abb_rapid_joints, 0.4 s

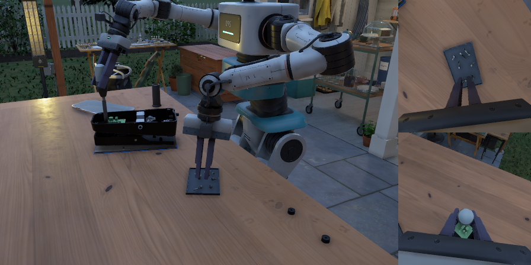R joints 102 5 -97 67 -95 66 -140, 632 56 1006, 45 21 -87, 42 -91 0, 37. L joints 81 83 -101 118 73 -69 -79, 381 403 805, 12 5 -99, -88 47 -9, 14. Torso joints 341. Base. Camera 646 1205 1282, -28 -88 -38, -95 30 0
T_ROB_R: MoveAbsJ [102.2,5.4,-96.7,67.2,-95.0,66.1,-140.0], vmax, fine, tool0;
T_ROB_R: g_MoveTo 36.7;
T_ROB_L: MoveAbsJ [81.5,82.5,-101.5,117.7,72.7,-69.2,-78.9], vmax, fine, tool0;
T_ROB_L: g_MoveTo 14.0;
Set_torso [340.5];
Set_base [0.0,0.0,0.0];

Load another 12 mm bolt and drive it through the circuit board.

T_ROB_R: MoveAbsJ [101.9,5.6,-96.9,67.7,-95.4,65.7,-139.5], vmax, fine, tool0;
T_ROB_R: g_MoveTo 26.7;
T_ROB_L: MoveAbsJ [79.4,82.1,-100.7,113.5,79.6,-71.2,-73.7], vmax, fine, tool0;
Set_torso [346.2];
Set_base [0.2,0.1,0.0];
